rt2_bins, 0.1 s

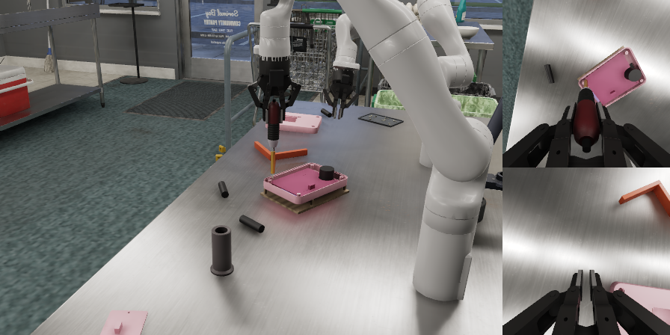R 395 -482 92, 0 45 -89, 97 21 11, 10. L 478 43 225, -1 -1 -100, -92 -39 1, 29. Camera 152 1186 579, 29 -87 -39, -95 -32 0

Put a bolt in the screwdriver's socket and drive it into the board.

0 124 111 127 122 127 132 225 128 128 128 128 128 128 197
